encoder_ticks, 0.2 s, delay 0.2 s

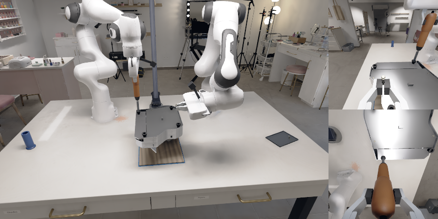R joints 27 -34 14 145 9 68 -55, 331 -105 369, 1 1 -100, 100 0 1, 35. L joints -32 6 43 140 93 75 35, 503 88 284, 0 -99 -11, -100 0 -1, 2. Camera 1289 -27 695, -88 6 -47, 7 100 -2
2354,1657,2211,3700,2148,2823,1428,35,1684,2119,2542,3637,3103,2898,2450,2

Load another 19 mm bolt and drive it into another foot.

2355,1653,2208,3691,2149,2839,1428,25,1693,2126,2548,3635,3116,2890,2447,0
